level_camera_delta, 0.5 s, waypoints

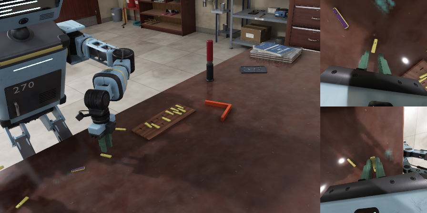R -625 628 789, -1 100 0, -68 -1 73, 12. L -265 679 944, -1 100 0, 42 0 91, 26. Base. Camera 731, -4 48 88, 100 8 0

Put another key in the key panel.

R500500500500500500488 L502537501500499499500 B500500500
